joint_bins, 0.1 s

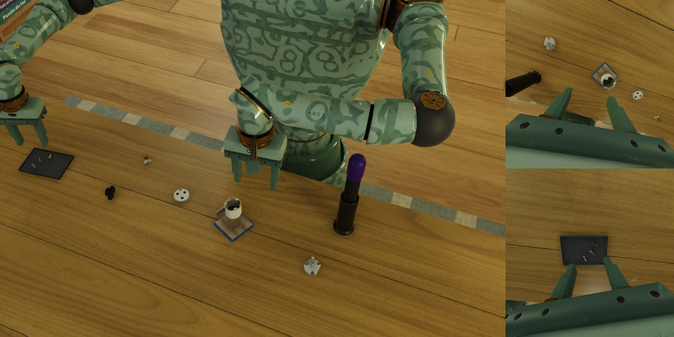R joints 52 71 -43 81 -137 106 -49, 470 -538 82, 0 0 -100, 33 -94 0, 50. L joints 98 20 -88 103 123 -111 124, 458 37 169, 1 0 -100, 9 -100 0, 64. Torso joints 266. Base. Camera 1075 285 989, -60 -25 -76, -37 93 -1

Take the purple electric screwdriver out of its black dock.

128 128 128 128 128 128 128 116 133 137 130 138 137 123 118 149 128 128 128 128
